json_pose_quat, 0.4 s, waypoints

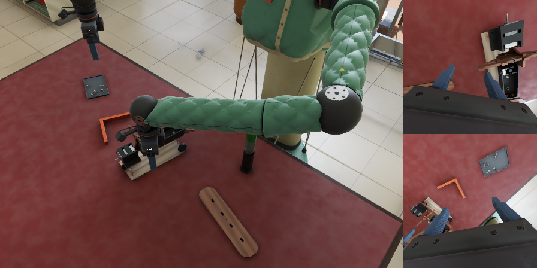R 675 -424 308, 0 0 -100, -64 -77 0, 99. L 817 0 156, 0 0 -100, -67 -74 0, 69. Camera 1254 583 1057, -51 -44 -74, -65 76 0
{"right": {"position": [0.675, -0.424, 0.308], "rotation": [0.002, -0.940, 0.342, 0.001], "gripper": 0.099}, "left": {"position": [0.817, 0.000, 0.156], "rotation": [0.000, 0.933, -0.359, -0.001], "gripper": 0.069}}

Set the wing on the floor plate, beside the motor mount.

{"right": {"position": [0.675, -0.423, 0.309]}, "left": {"position": [0.796, 0.113, 0.131], "rotation": [-0.002, 0.825, -0.565, -0.005], "gripper": 0.075}}
